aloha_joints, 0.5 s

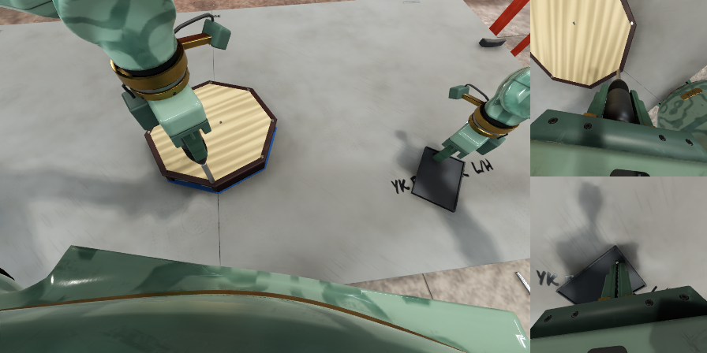R joints 77 63 -79 93 106 -94 -165, 509 -387 15, 0 0 -100, 70 -72 0, 2. L joints 120 44 -98 137 -109 102 11, 354 149 194, 0 0 -100, -75 -66 0, 36. Torso joints 236. Base. Camera 171 8 488, 43 6 -90, 14 -99 0
[2.099, 0.764, -1.702, 2.385, -1.903, 1.773, 0.191, 0.33, 1.344, 1.094, -1.386, 1.625, 1.847, -1.641, -2.883, 0.02, 0.236, 0.000, 0.000, 0.000]

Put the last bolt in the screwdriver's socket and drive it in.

[2.092, 0.765, -1.708, 2.388, -1.913, 1.766, 0.195, 0.13, 1.370, 1.105, -1.382, 1.646, 1.876, -1.677, -2.849, 0.00, 0.236, 0.000, 0.000, 0.000]
